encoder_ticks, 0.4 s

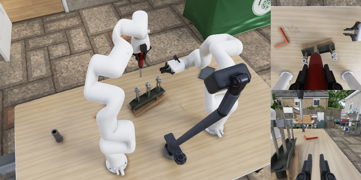R joints -13 39 0 115 78 95 -154, 531 -185 124, 1 100 0, 100 -1 0, 16. L joints 19 9 21 80 -3 91 40, 465 18 388, 0 -1 -100, 0 -100 1, 34. Camera -383 346 1256, 57 -19 -80, -35 -94 -2
1898,2487,2051,3355,2941,3132,297,16,2262,2149,2289,2963,2014,3087,2499,34

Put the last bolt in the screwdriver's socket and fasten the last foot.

1858,2504,2028,3324,2896,3175,303,16,2232,1971,2268,3092,2076,3126,2453,0
